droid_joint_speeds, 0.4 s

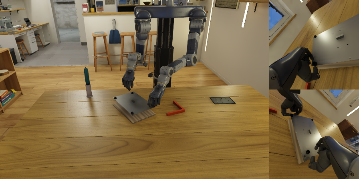R joints -20 -19 38 119 8 -64 5, 376 -323 88, 4 -2 -100, 95 -31 4, 14, tips 17 26 106, 17 68 107, 7 43 74, -10 40 66, -21 39 60. L joints -28 46 -23 42 12 -46 7, 567 -182 58, 5 -3 -100, -78 63 -6, 14, tips 17 -26 106, 17 -68 108, 7 -44 74, -10 -40 66, -21 -39 59. Torso joints 620. Base. Camera 1568 -333 677, -90 3 -44, 4 100 -2

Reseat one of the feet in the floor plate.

[0.00, 0.00, 0.00, 0.00, 0.00, 0.00, 0.00, 0.85, 0.000, 0.000, 0.000, 0.000, 0.000, 0.000, 0.000, 0.000, 0.000, 0.000, 0.000, 0.000, 0.000, 0.000, 0.000, 0.00, 0.00, 0.00, 0.00, 0.00, 0.01, 0.00, 0.93, 0.003, -0.012, 0.000, 0.003, 0.021, 0.000, 0.000, 0.000, 0.000, 0.000, 0.000, 0.000, 0.000, 0.000, 0.000, 0.000, 0.000, 0.000, 0.000]
